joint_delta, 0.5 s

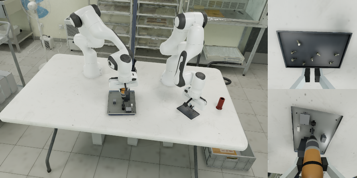R joints 0 23 42 116 -15 56 -149, 483 6 182, -16 -7 -99, 33 -94 1, 35. L joints -17 16 -4 155 9 9 105, 419 515 40, -1 -1 -100, -70 -71 1, 9. Camera 1648 196 1075, -80 -8 -60, -13 99 4

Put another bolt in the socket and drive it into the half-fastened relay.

R500504499503499494500465 L500500500500500500500501
